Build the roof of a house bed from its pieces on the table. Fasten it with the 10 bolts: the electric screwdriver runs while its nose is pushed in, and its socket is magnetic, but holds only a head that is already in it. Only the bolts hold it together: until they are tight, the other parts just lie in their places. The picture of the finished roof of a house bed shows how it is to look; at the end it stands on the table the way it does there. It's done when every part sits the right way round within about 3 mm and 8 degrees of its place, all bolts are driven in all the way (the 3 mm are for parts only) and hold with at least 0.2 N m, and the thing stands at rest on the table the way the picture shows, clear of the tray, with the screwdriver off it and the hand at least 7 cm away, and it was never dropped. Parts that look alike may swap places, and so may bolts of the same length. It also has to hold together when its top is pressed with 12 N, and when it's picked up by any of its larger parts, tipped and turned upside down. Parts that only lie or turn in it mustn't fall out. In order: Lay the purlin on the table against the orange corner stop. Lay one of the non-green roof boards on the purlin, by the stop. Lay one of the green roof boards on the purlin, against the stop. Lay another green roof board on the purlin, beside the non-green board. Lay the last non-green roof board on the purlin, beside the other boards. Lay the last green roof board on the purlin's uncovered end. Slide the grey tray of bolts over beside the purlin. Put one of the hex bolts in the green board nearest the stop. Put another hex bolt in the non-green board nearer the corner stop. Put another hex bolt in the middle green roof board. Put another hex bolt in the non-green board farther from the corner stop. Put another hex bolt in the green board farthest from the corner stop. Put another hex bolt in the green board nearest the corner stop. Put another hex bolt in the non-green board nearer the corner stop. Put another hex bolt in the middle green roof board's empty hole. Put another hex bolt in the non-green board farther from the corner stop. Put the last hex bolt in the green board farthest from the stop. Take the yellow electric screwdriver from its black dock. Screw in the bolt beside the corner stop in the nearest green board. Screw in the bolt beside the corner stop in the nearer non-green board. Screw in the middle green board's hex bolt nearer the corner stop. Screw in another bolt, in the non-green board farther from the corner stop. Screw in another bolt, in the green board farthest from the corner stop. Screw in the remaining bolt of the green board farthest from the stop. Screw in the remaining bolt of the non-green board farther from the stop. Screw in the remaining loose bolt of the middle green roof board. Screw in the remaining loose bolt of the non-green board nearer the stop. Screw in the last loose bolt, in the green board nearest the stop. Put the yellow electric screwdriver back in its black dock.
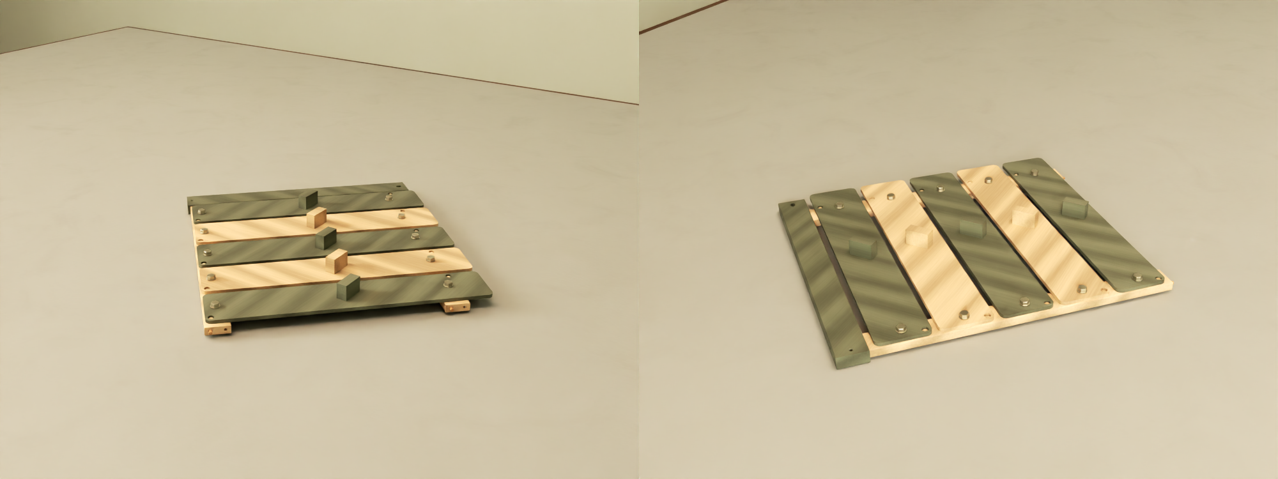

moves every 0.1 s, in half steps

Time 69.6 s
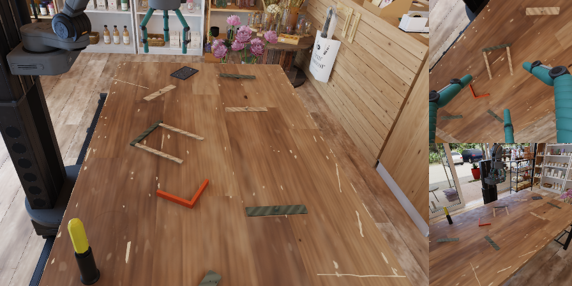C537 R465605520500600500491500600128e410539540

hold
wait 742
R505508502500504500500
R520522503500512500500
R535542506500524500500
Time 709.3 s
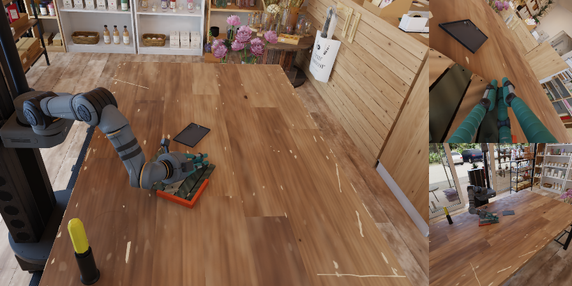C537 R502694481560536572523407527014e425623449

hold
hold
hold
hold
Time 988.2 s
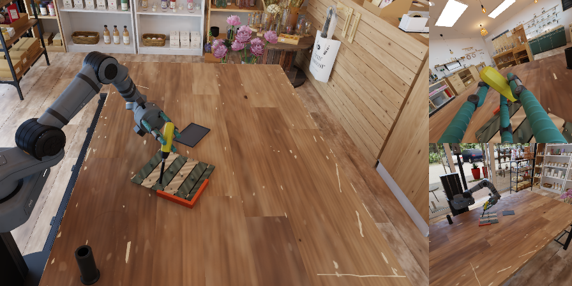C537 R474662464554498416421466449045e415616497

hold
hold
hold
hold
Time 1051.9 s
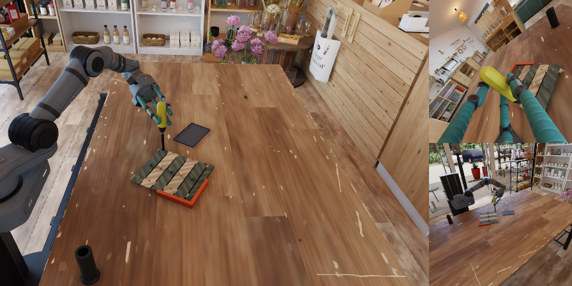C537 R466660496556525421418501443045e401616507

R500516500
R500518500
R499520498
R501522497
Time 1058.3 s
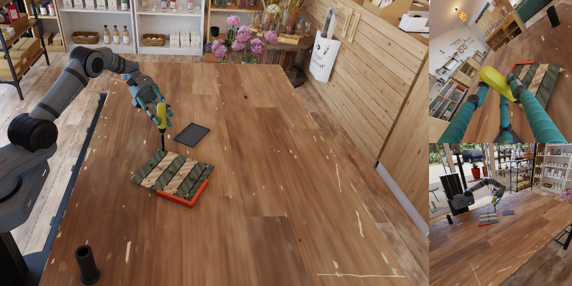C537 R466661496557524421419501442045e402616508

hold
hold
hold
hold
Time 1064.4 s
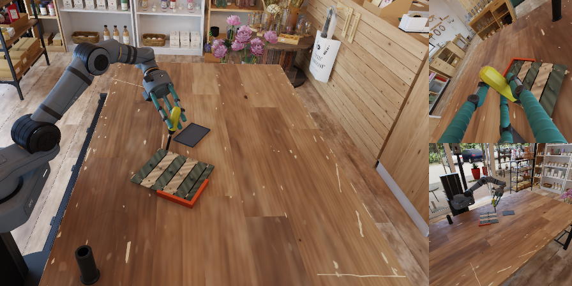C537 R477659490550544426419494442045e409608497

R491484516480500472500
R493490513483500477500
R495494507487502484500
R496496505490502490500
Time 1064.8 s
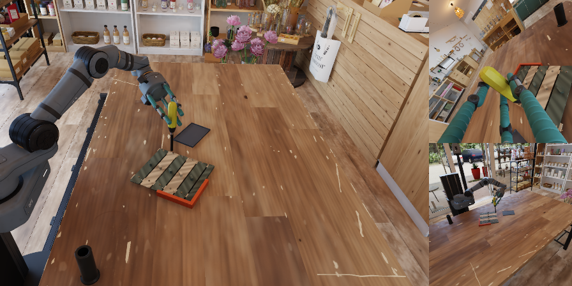C537 R476657492555527421418500443045e406614504

R499500503494500494500
hold
hold
R500502500500500500500
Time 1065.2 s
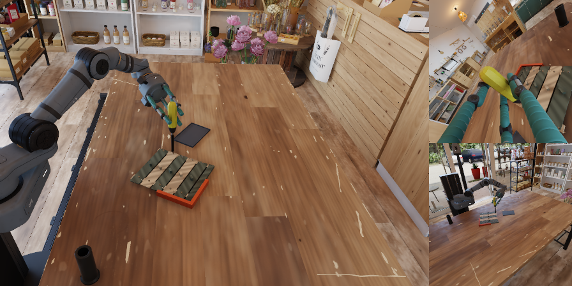C537 R476657492555525421418500443045e406616505

hold
hold
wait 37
R499500498
R499504498
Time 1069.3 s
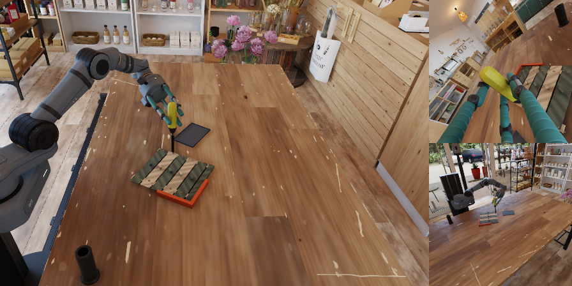C537 R476658492555525421418500443045e406616505

R500504500
R500504500
R500506500
R500506500
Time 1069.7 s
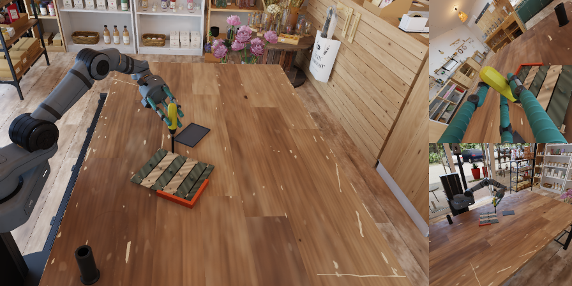C537 R476659492556524421418500443045e407617505

R498508501
hold
hold
R499504498
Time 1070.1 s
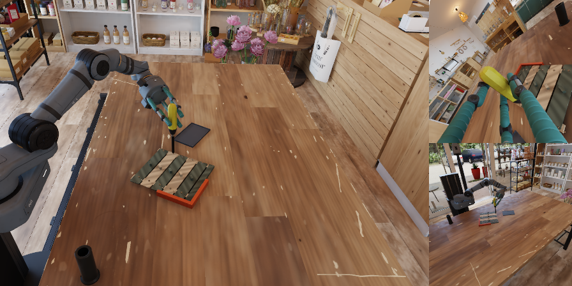C537 R476659492556524421418501443045e407617505

hold
R500504500
hold
hold
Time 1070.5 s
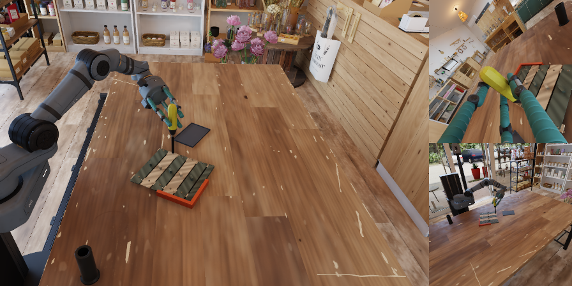C537 R476660492556524421418500443045e407617505

hold
hold
hold
hold
hold
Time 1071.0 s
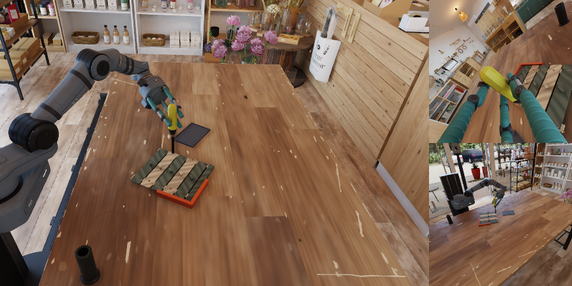C537 R476660492556524421418500443045e407617505

hold
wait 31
R499508498
R499510498
R500510500
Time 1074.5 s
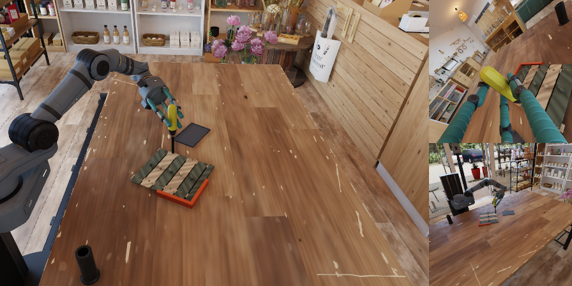C537 R476660492556524421418500442045e407617505

R500510500
R500510500
R499512498
hold
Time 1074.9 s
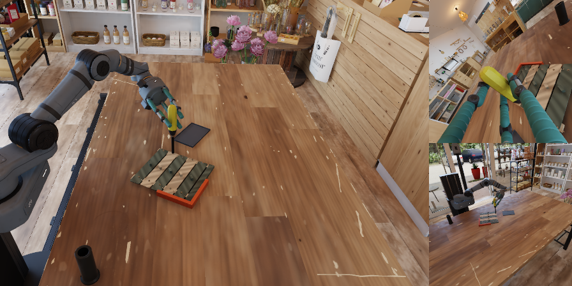C537 R476660492556524421418501442045e407618505

hold
R500514500
hold
hold
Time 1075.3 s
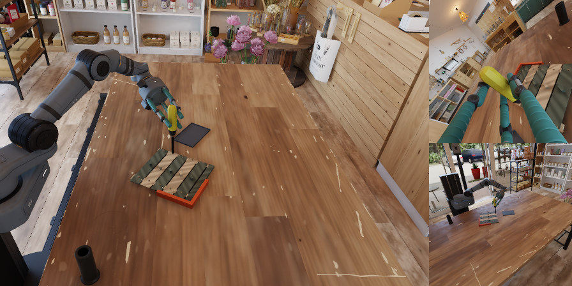C537 R476661492556524421418500442045e407618506

hold
R499514498
hold
hold
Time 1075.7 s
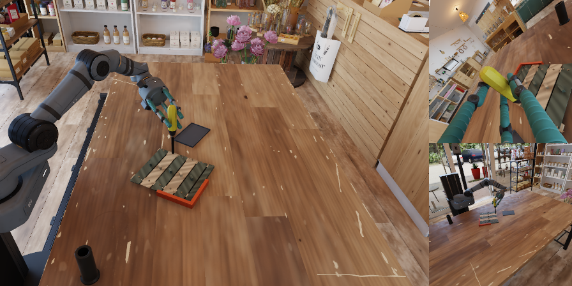C537 R476661492556524421418501442045e407618506

hold
R499514498
hold
hold
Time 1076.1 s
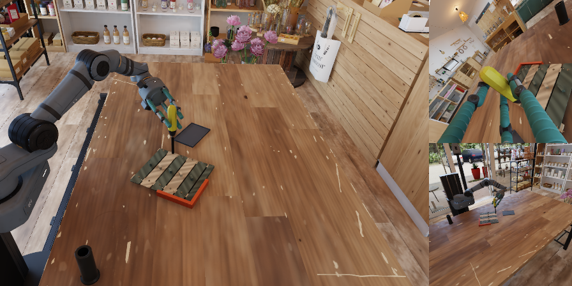C537 R475661492556524421418501442045e407618506

R500514500
hold
R499514498
hold
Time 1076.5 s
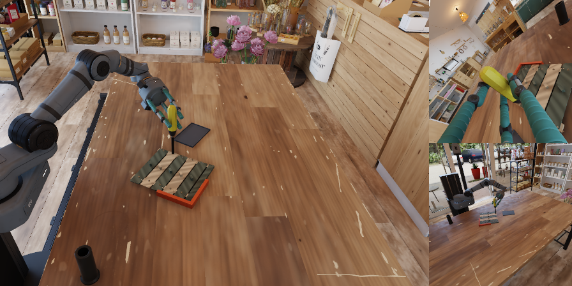C537 R475661492556524421418501442045e407618506

hold
R500514500
hold
R499514498
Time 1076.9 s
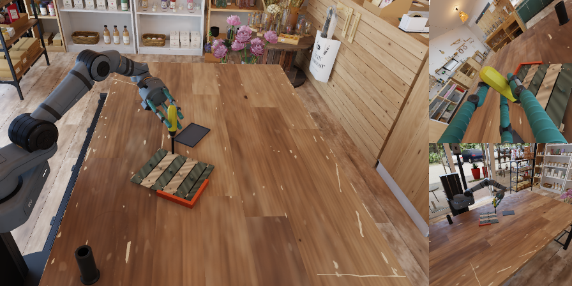C537 R476661492556524421418500442045e407618506

hold
hold
R500516500
hold
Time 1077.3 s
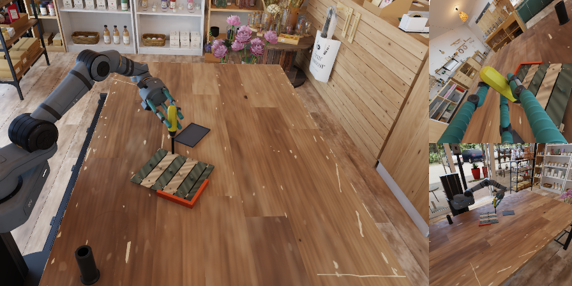C537 R476661492556524421418500442045e407618506

R499514498
hold
hold
R500514500
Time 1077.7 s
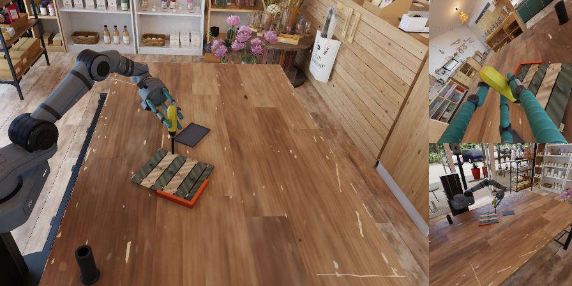C537 R476661492556524421418501442045e407618506

hold
R499516498
hold
hold
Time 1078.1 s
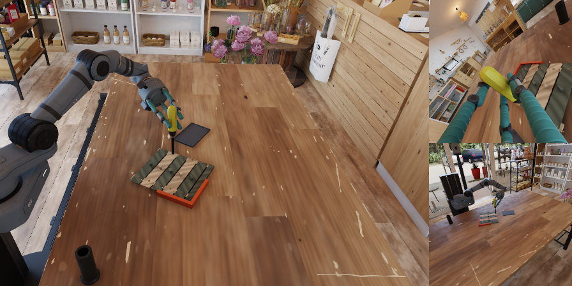C537 R476661492556524421418501442045e407618506

hold
hold
hold
hold
hold
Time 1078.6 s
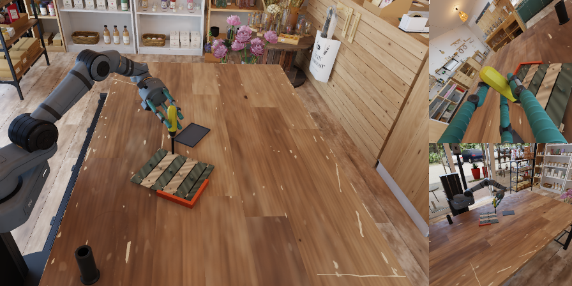C537 R476661492556524421418501442045e407618506

hold
hold
hold
hold
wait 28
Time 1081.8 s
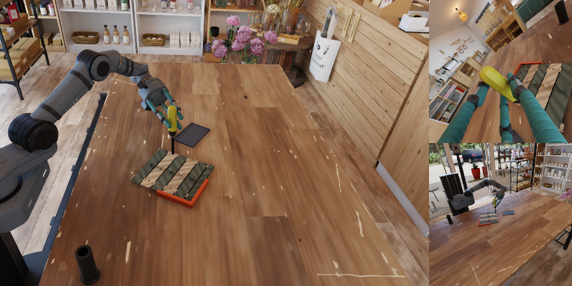C537 R476661492556524421418501442045e407618506

hold
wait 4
R500514500
R502508499
R503502496
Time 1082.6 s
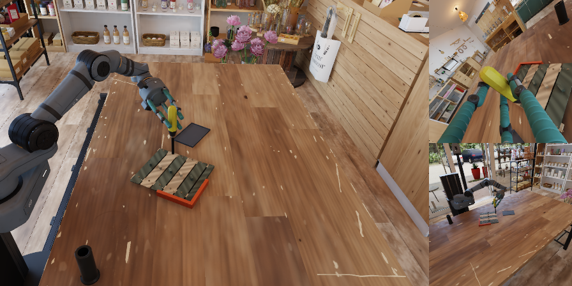C537 R476661492556524421418500442045e407618506

R506500490505500502500
R509500484509500504500
R515502473517502506500
R519508464523502508500
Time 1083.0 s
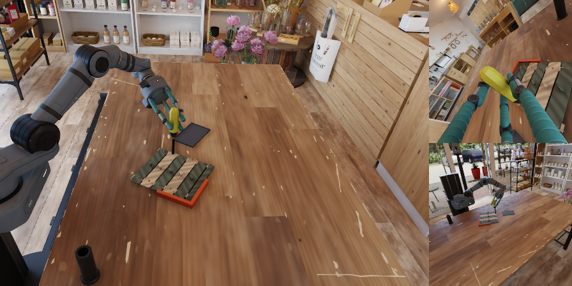C537 R478661488554536424418502443045e408612501

R520510462525500509500
R518512463527500508500
R516514462527502508500
R514514463524502507500
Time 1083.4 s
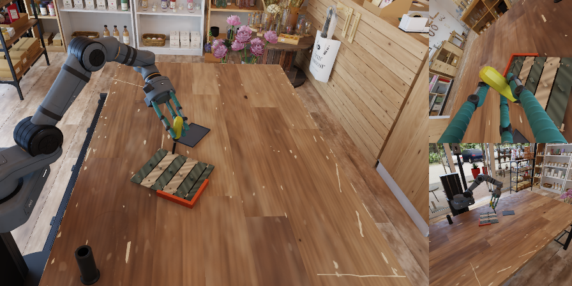C537 R481663480550557434418507444045e410600488

R511510474517502506500
R508502482509502504500
R504494491
R499490498
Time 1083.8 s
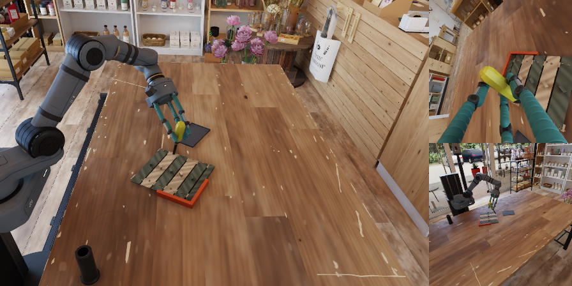C537 R483664477548562438417509445045e411597481

R498492501
hold
R500498500
hold
hold
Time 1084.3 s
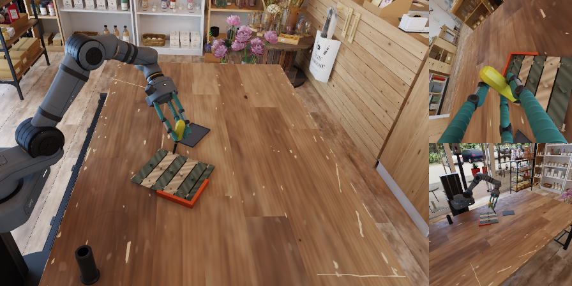C537 R483663477548562438417509445045e411596481

R500500500503500501500
hold
R499498498500500500500
hold
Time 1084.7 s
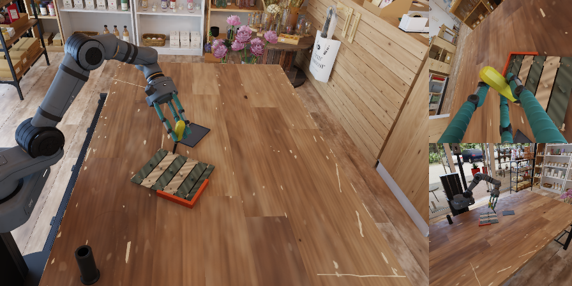C537 R483663477548562438417509445045e411596481

hold
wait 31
R499498503
R501492511491500496500
R503484519479500491500
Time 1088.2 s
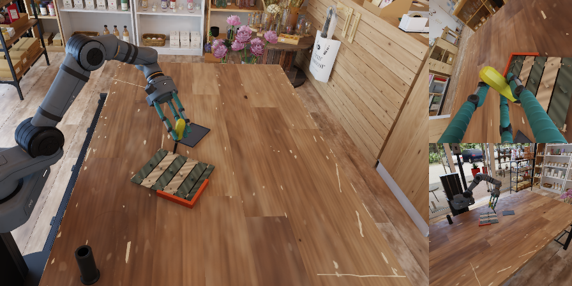C537 R483662478549558435417508445045e411597482

R504480528470498487500
R507478530466498484500
R508480527467500486500
R509488525471500489500
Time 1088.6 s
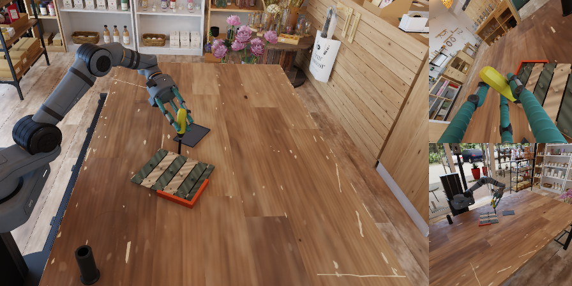C537 R484658484554536424418503443045e412608495

R507494521478500489500
R503496514484500493500
R500498509491498496500
R500500504
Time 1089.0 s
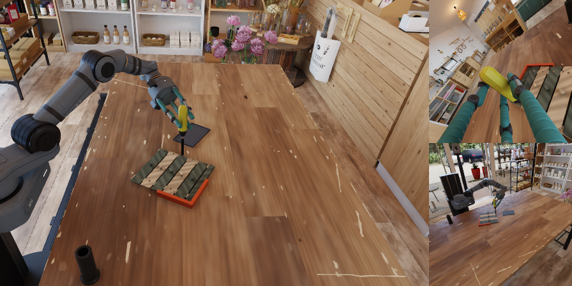C537 R485657487556525421418501442045e412616501

R499500503497500499500
hold
hold
R500500500
hold
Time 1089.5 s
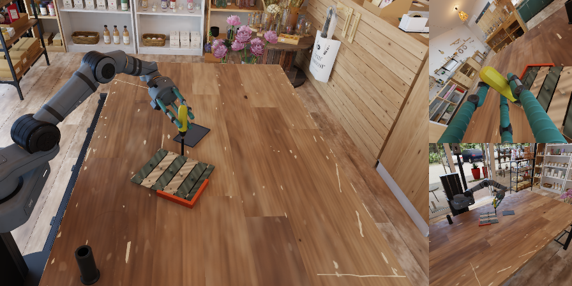C537 R485657487556524421418500443045e412617502

hold
hold
hold
hold
R498500501
hold
hold
R500498500
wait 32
R500502500
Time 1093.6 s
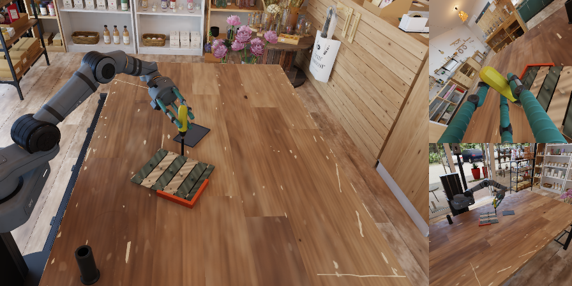C537 R485658488556525421418500443045e412617502

R501504502
R501506502
R498506501
R498506501
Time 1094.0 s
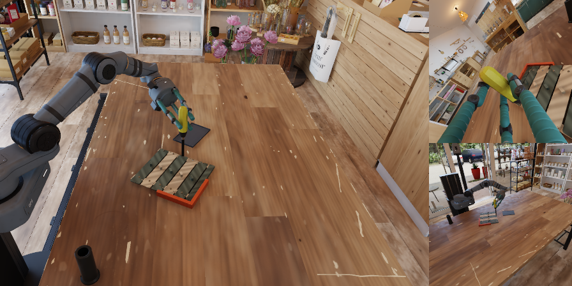C537 R485659488556524421418501443045e412618502

R500508500
hold
hold
hold
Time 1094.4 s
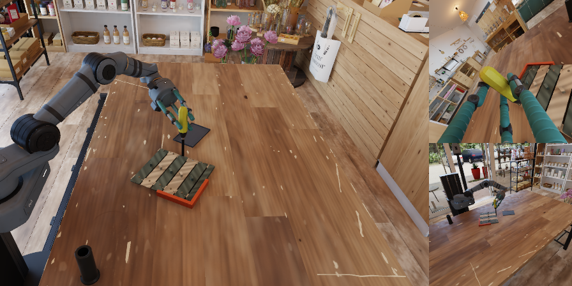C537 R485659488556524421418501442045e413619502

hold
R499506498
hold
hold
